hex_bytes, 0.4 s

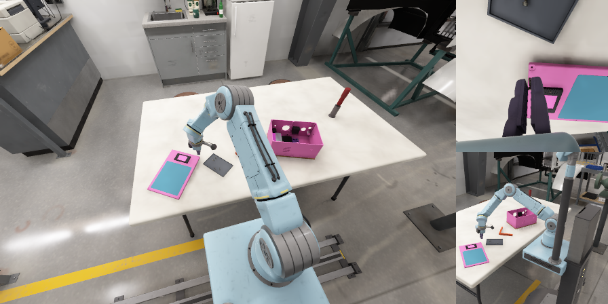R -163 733 591, -3 100 9, -4 9 -100, 6. Base. Camera 1567, 0 78 63, 100 0 0

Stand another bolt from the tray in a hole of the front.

79E80288E76184945CFFF800800800
